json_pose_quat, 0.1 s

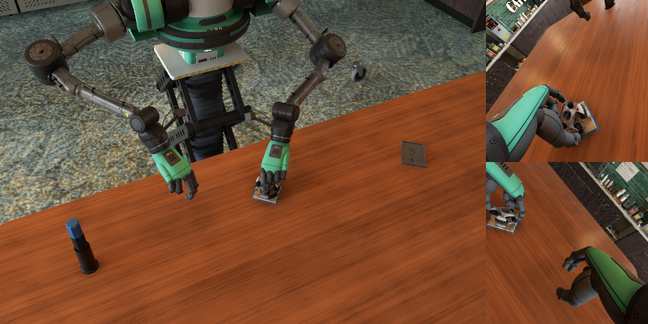R 477 -267 883, 0 0 -100, 93 36 0, 40, tips 15 19 124, 24 74 125, 7 75 125, -10 40 66, -21 39 60. L 497 -6 808, 0 -1 -100, -74 67 0, 45, tips 15 -6 124, 15 -87 125, 6 -44 65, -9 -40 58, -21 -40 53. Base. Camera 1290 -500 1810, -63 33 -70, 44 90 2
{"right": {"position": [0.477, -0.267, 0.883], "rotation": [0.000, -0.568, -0.823, 0.000], "gripper": 0.040, "thumb": [0.015, 0.019, 0.124], "index": [0.024, 0.074, 0.125], "middle": [0.007, 0.075, 0.125], "ring": [-0.010, 0.040, 0.066], "little": [-0.021, 0.039, 0.060]}, "left": {"position": [0.497, -0.006, 0.808], "rotation": [0.003, 0.405, -0.914, 0.002], "gripper": 0.045, "thumb": [0.015, -0.006, 0.124], "index": [0.015, -0.087, 0.125], "middle": [0.006, -0.044, 0.065], "ring": [-0.009, -0.040, 0.058], "little": [-0.021, -0.040, 0.053]}, "base": [0.000, 0.000, 0.000]}

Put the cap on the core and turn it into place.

{"right": {"position": [0.477, -0.266, 0.883], "index": [0.024, 0.075, 0.125]}, "left": {"position": [0.495, -0.006, 0.811], "gripper": 0.030, "thumb": [0.015, -0.018, 0.124], "index": [0.016, -0.073, 0.125], "middle": [0.006, -0.045, 0.063], "ring": [-0.010, -0.041, 0.057], "little": [-0.021, -0.041, 0.052]}}
